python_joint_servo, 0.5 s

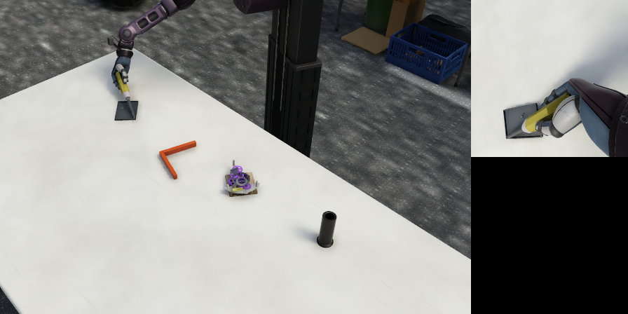R joints 33 31 -44 54 84 -48 62, 540 -150 46, 2 92 -40, 52 -35 -78, 21, tips 13 13 104, 20 45 106, 5 48 105, -9 36 47, -18 35 42. Torso joints 769. Base. Camera 693 1565 1164, -25 -70 -66, -94 34 1
arm.servo_j([0.577, 0.534, -0.770, 0.936, 1.465, -0.834, 1.079])
arm.gripper.move(0.021)
arm.move_thumb(0.013, 0.013, 0.104)
arm.move_index(0.020, 0.045, 0.106)
arm.move_middle(0.005, 0.048, 0.105)
arm.move_ring(-0.009, 0.036, 0.047)
arm.move_little(-0.018, 0.035, 0.042)
torso.move(0.769)
base.move(0.000, 0.000, 0.000)

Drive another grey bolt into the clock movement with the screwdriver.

arm.servo_j([0.476, 0.608, -0.798, 1.164, 1.301, -0.728, 1.397])
arm.gripper.move(0.006)
arm.move_thumb(0.007, 0.024, 0.102)
arm.move_index(0.019, 0.041, 0.104)
arm.move_middle(0.005, 0.039, 0.101)
arm.move_ring(-0.008, 0.036, 0.047)
arm.move_little(-0.018, 0.034, 0.043)
base.move(0.000, 0.000, 0.001)
